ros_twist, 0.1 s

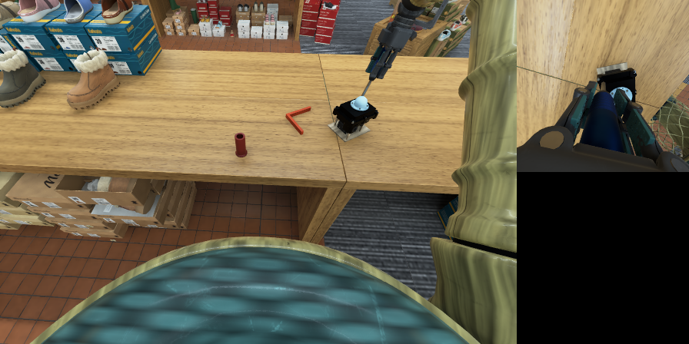R 941 -401 225, -11 15 -98, -99 -6 10, 31. Base. Camera 122 4 656, 59 3 -81, 6 -100 0

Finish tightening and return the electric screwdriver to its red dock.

twist: {linear: {x: 0.000, y: 0.000, z: 0.000}, angular: {x: 0.00, y: 0.00, z: 0.00}}
gripper: {position: 0.000}
cmd_vel: {linear: {x: 0.000, y: 0.000}, angular: {z: 0.00}}
